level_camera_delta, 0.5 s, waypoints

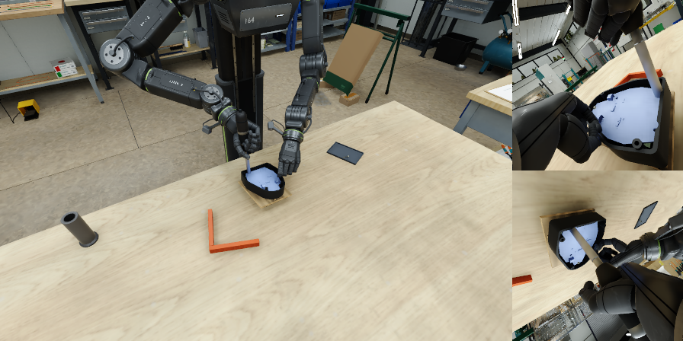R -21 444 522, 19 14 -97, 85 48 23, 0, tips 37 48 88, 17 33 62, 4 34 60, -9 38 51, -18 35 47. L 66 561 546, -20 92 -33, 12 36 93, 0, tips 12 -44 85, 17 -41 89, 6 -38 54, -8 -35 48, -18 -35 44. Base. Camera 617, -1 70 72, 100 1 0

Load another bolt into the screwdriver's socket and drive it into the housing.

R502504500504499492500t492513494i501503481m503504481r504484493l503489496 L503513503501500500500t503500502i501505498m500500500r500500500l500501500 B500500500
